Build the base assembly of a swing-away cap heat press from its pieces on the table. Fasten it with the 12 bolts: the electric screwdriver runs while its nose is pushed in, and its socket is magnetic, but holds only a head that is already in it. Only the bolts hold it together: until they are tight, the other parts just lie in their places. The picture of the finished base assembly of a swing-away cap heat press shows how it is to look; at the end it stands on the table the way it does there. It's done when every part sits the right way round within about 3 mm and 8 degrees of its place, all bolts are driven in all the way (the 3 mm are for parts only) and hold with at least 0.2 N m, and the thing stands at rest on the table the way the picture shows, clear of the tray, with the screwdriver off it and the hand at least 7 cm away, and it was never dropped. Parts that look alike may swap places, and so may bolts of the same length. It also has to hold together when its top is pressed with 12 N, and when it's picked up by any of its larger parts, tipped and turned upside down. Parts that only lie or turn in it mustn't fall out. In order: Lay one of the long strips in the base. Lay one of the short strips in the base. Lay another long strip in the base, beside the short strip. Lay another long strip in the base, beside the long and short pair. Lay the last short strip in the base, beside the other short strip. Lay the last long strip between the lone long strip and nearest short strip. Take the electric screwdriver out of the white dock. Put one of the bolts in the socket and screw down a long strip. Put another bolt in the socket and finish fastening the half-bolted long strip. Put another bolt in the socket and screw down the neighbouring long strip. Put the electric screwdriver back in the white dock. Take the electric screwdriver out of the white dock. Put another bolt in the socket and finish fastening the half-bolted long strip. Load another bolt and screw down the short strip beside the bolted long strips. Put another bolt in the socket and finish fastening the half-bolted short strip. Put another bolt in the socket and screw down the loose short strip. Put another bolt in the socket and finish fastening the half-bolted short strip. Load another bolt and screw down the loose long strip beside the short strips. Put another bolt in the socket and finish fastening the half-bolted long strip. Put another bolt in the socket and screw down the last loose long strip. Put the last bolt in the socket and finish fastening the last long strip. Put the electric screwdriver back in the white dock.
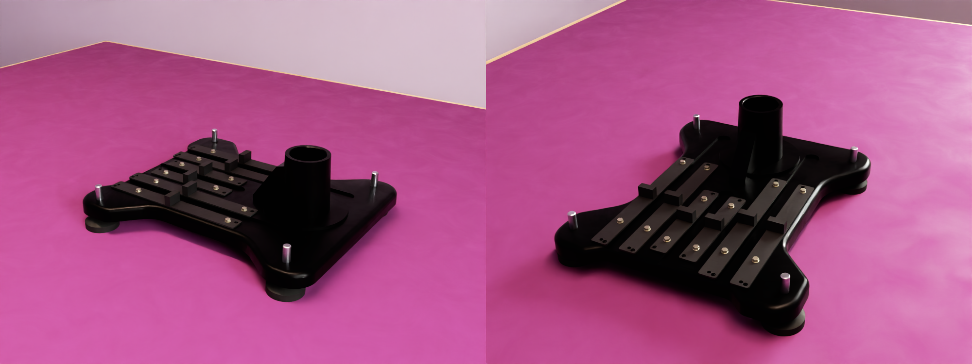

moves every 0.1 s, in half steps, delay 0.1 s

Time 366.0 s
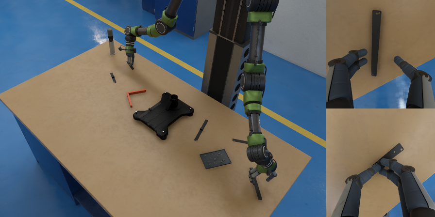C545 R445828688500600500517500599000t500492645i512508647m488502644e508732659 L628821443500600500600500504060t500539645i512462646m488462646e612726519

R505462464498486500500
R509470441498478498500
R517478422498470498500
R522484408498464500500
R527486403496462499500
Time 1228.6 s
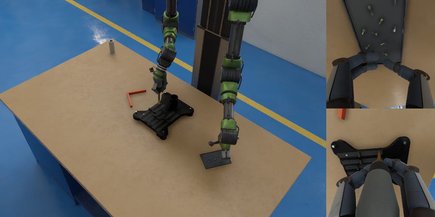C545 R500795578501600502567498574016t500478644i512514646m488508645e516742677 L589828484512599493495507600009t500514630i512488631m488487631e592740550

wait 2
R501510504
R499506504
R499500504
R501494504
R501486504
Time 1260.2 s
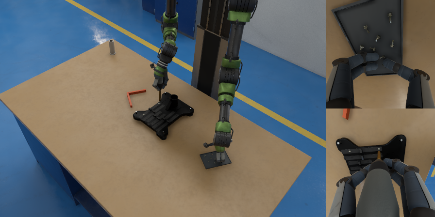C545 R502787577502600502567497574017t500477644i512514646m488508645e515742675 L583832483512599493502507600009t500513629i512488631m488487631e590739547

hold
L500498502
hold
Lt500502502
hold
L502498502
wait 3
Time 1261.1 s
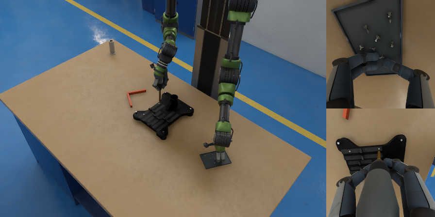C545 R502787577502600502567497574017t500477644i512514646m488508645e515742675 L583832483512599493501507600009t500513630i512488631m488487631e590739547

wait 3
L500502502498502500500t500502501
L500504502
hold
Lt500502501
hold
Lt500496501i500505500m500505500
Lt500496501
Li500505500m500505500
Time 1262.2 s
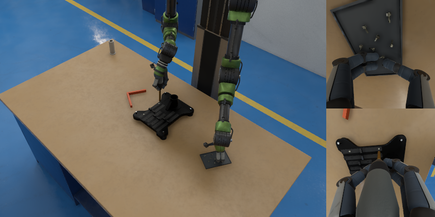C545 R502787577502600502567497574017t500477644i512514646m488508645e515742675 L583832483512599492502507600008t500513629i512488631m488488631e590739547

Lt500496501i500505500m500505500
Lt500500501i500501499m500501499
Lt500495497i500505497m500505497
Lt500491493i500508495m500508495
Lt500488492i500510495m500510495
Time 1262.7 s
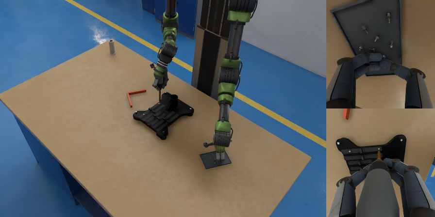C545 R502787577502600502567497574017t500477644i512514646m488508645e515742675 L583832483512599492502507600000t500507628i512494630m488494630e590739547

L502496500
Lt500492495
L502494502t500491494i500508496m500507496
hold
L500494502
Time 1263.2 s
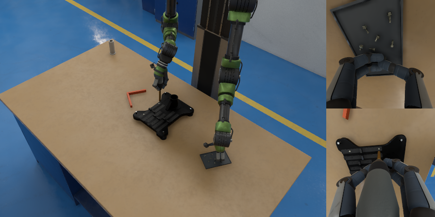C545 R502787577502600502567497574017t500477644i512514646m488508645e515742675 L584832483512599492502508600000t500503626i512497629m488498628e590739547

L500492502
L500488502
L500486502
L500484502
L502482502
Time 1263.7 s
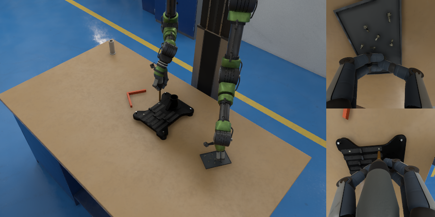C545 R502787577502600502567497574017t500477644i512514646m488508645e515742675 L583830483512599492502508600000t500503627i512497629m488498628e590739548

L502482502
hold
hold
hold
hold
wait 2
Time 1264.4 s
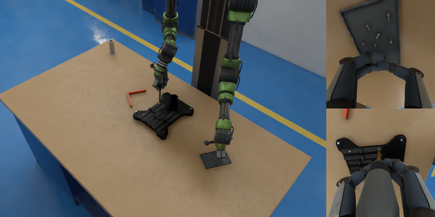C545 R502787577502600502567497574017t500477644i512514646m488508645e515742675 L584828483512599492502508600000t500503627i512497629m488498628e590740549

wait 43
Rm500486492
hold
hold
hold
hold
hold
hold
hold
Rm500486493
hold
hold
hold
hold
hold
hold
hold
hold
hold
hold
hold
hold
hold
hold
hold
hold
hold
hold
hold
R500492502 L500496502
R500476502 L500490502
R500462500 L498486502500500502500
R498458498498500498500 L493486503499498504500
R493462493497500493500 L487488506499496508500
R487468483494500489500 L477492512500494512500
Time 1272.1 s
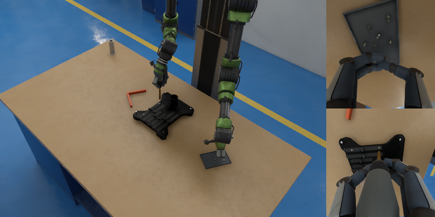C545 R501781577503600501567497574017t500477644i512514646m488508645e515743674 L583826483510599492502508600000t500503627i512497629m488498628e590740550

R482474476490500486500 L470496517501492515500
R477478469489502484500 L461498523503490519500
R476484465485502481500 L456500528504486523500
R475486461483502481500 L451500531503486525500
R479490461481502480500 L449498533503484527500
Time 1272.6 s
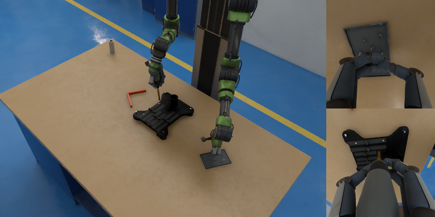C545 R498777571513599495567495574017t500477644i512514646m488508645e517743669 L576825487500600494494506600000t500503627i512497629m488498628e591741554

R489492461482502478500 L445496534505484527500
R499496461482502476500 L447494535505484527500
R511498461484502477500 L449492533505484527500
R520500461486504477500 L451490531505484527500
R531498457486504477500 L454486530507486528500
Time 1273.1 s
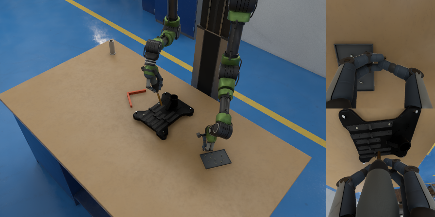C545 R497776560532593481567492574017t500477644i512514646m488508645e518744664 L562825495479598496480500598000t500503627i512497629m488498628e592743560

R535498456486506477500 L458484531507486526500t500491494
R540498453484508477500 L459484531507486526500
R538498450484510479500 L461482531506486523500
R539496446484510479500 L463480534508486524500t500492495i500507496m500506497
R537494444483512481500 L463478536507488526500
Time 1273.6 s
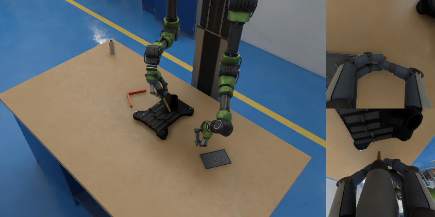C545 R505776549546583469569488571017t500477644i512514646m488508645e517744660 L552821501461592498470490595000t500503627i512497629m488498628e593744566

R537492446483512483500 L464478538507488526500
R534494448483512484500 L462476538507486526500t500493496i500506497m500505497
R533496455486510487500 L464474538509486526500t500494496
R530502461490506490500 L462470538509486526500i500505497
R528510469493504495500 L462468538509486526500t500495497i500505498m500504498
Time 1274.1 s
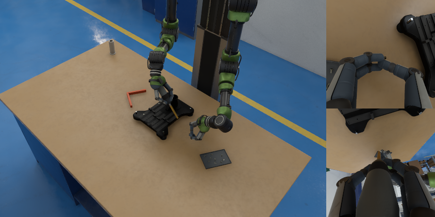C545 R513776536553573456573487567017t500477644i512514646m488508645e515745657 L544816509445583498464478591000t500503627i512498629m488498629e594744574

R525516476494502497500 L461466533507486526500
R522518482 L464468528508488522500
R516516489 L470474521507490518500t500496498i500503498m500503498
L481484513t500497498i500502498
R504502499 L491492506501498506500m500502499
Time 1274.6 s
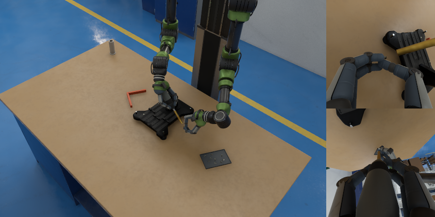C545 R518780531554570453574488566017t500477644i512514646m488508645e515745654 L536809515432573497460466585000t500503628i512498630m488498630e596745581

Lt500496498m500503498
Li500503498
Lm500504498
Lm500503498
Lt500497498i500502498
hold
hold
Lt500496498i500503498m500504498
hold
L502498502
Lt500497498m500503498
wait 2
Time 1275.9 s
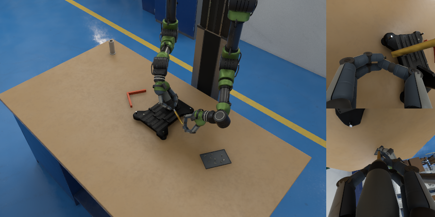C545 R518780531554570453574488566017t500477644i512514646m488508645e515745654 L535809515431572497461465585000t500503628i512497630m488497630e596745581

hold
hold
hold
hold
hold
hold
Ri500478489
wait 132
R500500502502502498500
R498504502505506497500
R498508502505508495500
R500510502505508495500
R502510502507508495500
R504508503507508495500
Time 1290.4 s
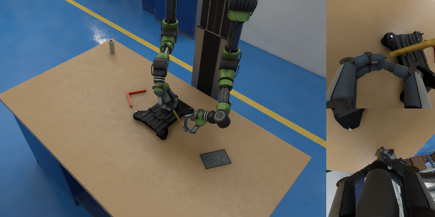C545 R518782531554570453576483562017t500477644i512514646m488508645e515745653 L535809515431572497460465585000t500503628i512497630m488497630e596745581

R502504502505506497500
R502502502502504498500
R502500502
hold
hold
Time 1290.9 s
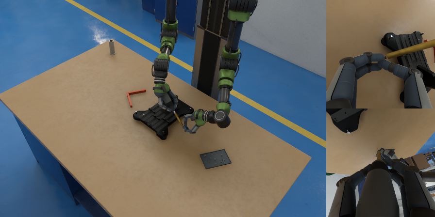C545 R518783531554570453578480559017t500477644i512514646m488508645e515745653 L535809515431572497460465585000t500503628i512497630m488497630e596745581

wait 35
R502498500
R504498501
R504498501
R504498501
hold
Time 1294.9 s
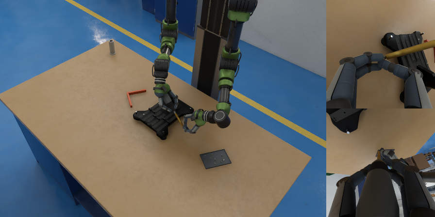C545 R519783530553570453578480559017t500477644i512514646m488508645e514745653 L535809515431572497461465585000t500503628i512497630m488497630e596745581

R502498500502502498500
R502498498505506497500
R502498498507510493500
R502498500507510493500
R502498502505508495500
